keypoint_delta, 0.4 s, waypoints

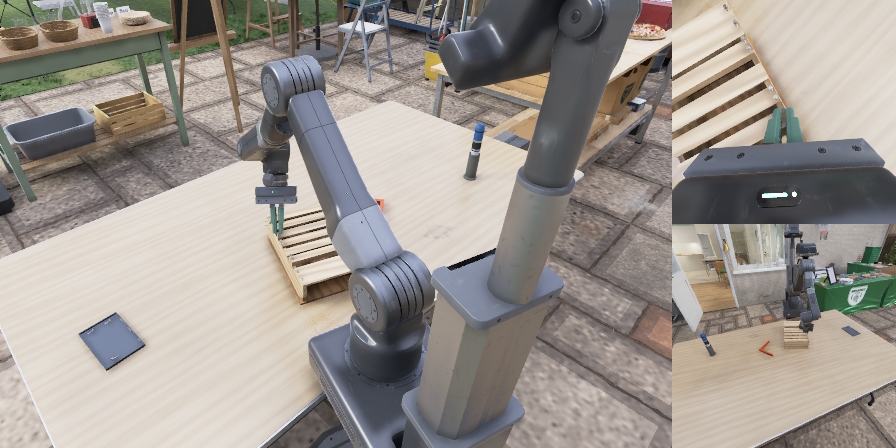R -164 783 1000, 2 88 -47, -100 2 1, 6. Base. Camera 1645, 0 61 79, 100 0 0

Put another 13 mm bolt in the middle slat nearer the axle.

R500502502494500500506500500 B500500500
